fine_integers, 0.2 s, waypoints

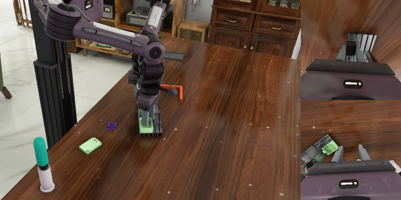R 525 -302 172, -1 0 -100, -1 -100 0, 47. L 366 4 63, 0 1 -100, 90 43 0, 28. Base. Camera 844 -1202 873, -28 79 -54, 93 36 4
52498,-30243,17216,31394,-230,-95,4713,36559,397,6307,-16735,-26572,-84,2757,0,0,0

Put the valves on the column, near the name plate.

52485,-30187,17202,31395,-229,-94,4713,36795,223,6145,-16629,-26675,22,53,-8,-21,0
